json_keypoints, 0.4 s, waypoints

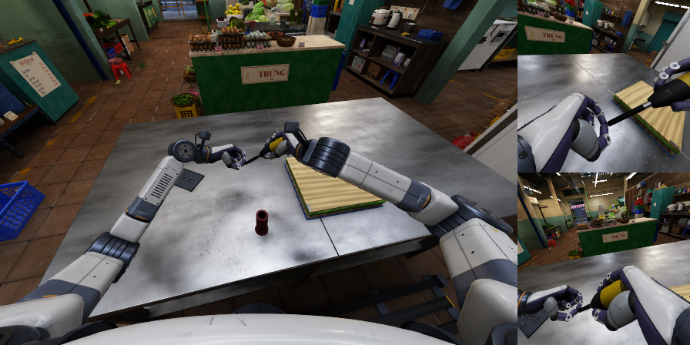R 557 -32 228, 25 68 -69, 96 -23 13, 27, tips 16 24 124, 24 65 125, 6 66 125, -10 43 56, -22 42 51. L 585 54 129, -25 -75 -62, -96 28 5, 0, tips 18 -41 106, 20 -53 108, 7 -45 63, -10 -43 56, -22 -42 51. Base. Head 0 48. Camera 129 0 596, 67 0 -74, 0 -100 0
{"right": {"points": [526.8, -113.6, 310.4, 534.8, -27.0, 224.5, 579.8, -37.7, 230.5], "thumb": [15.8, 24.0, 124.1], "index": [24.3, 65.5, 125.2], "middle": [5.8, 65.9, 125.3], "ring": [-10.1, 43.3, 55.8], "little": [-21.6, 41.7, 51.1]}, "left": {"points": [615.2, 143.8, 202.6, 575.5, 57.0, 129.2, 594.7, 51.4, 128.2], "thumb": [18.3, -41.2, 106.5], "index": [20.0, -53.2, 108.0], "middle": [6.9, -45.0, 62.7], "ring": [-10.1, -43.3, 56.1], "little": [-22.2, -42.2, 50.9]}, "base": [0.0, 0.0, 0.000], "head": [0.001, 0.837]}

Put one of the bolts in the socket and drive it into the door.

{"right": {"points": [526.3, -112.0, 309.4, 541.7, -27.2, 224.3, 572.3, -34.5, 228.5], "thumb": [19.6, 52.8, 114.2], "index": [22.6, 52.5, 120.7], "middle": [5.4, 54.3, 120.5], "ring": [-10.2, 43.6, 55.6], "little": [-20.9, 40.8, 51.8]}, "left": {"points": [616.2, 147.1, 199.0, 576.4, 60.3, 125.5, 596.1, 54.6, 124.5], "thumb": [18.9, -43.0, 105.4], "index": [19.8, -49.3, 106.0], "middle": [6.9, -44.0, 65.9], "ring": [-10.1, -42.3, 58.1], "little": [-21.3, -41.2, 52.9]}, "base": [0.1, -0.3, 0.000]}
